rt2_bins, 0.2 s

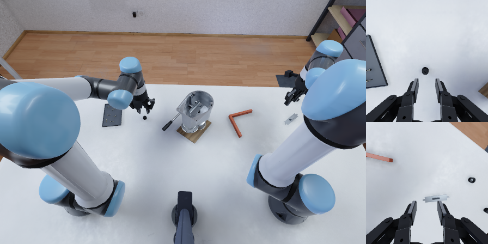R 505 -495 133, -1 1 -100, 53 -85 -1, 42. L 460 218 80, 0 0 -100, 0 -100 0, 34. Camera -91 2 850, 53 2 -85, 3 -100 0

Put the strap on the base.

0 119 109 104 128 128 142 129 128 130 121 128 128 128 153
